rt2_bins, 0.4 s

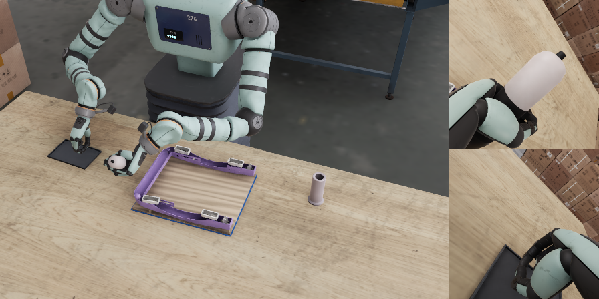R 444 -216 33, 5 4 -100, 99 -12 4, 0, tips 15 34 90, 16 44 92, 6 37 53. L 589 -16 163, 29 -95 -11, -60 -27 75, 0, tips 13 -31 102, 17 -37 103, 4 -35 101. Base. Camera 1477 688 1132, -71 -28 -64, -37 93 1

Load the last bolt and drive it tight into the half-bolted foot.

0 128 145 128 123 132 186 255 128 128 128 128 128 128 128 128 128 137 100 95 114 161 112 255 128 128 128 128 128 128 128 128 128 128 128 128
